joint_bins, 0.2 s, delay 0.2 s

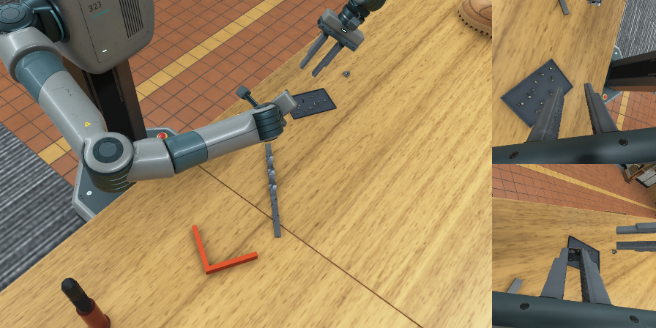R joints 80 15 -87 82 -50 58 -112, 549 166 141, -40 72 -57, 42 69 58, 19. L joints 90 62 -92 92 -56 91 -28, 532 347 143, -31 -46 -83, -76 -41 51, 34. Torso joints 617. Base. Camera 1058 -569 1020, -39 47 -79, 76 65 0

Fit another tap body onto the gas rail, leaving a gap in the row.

139 127 115 118 117 139 143 1 129 136 125 129 100 122 150 69 128 128 128 128
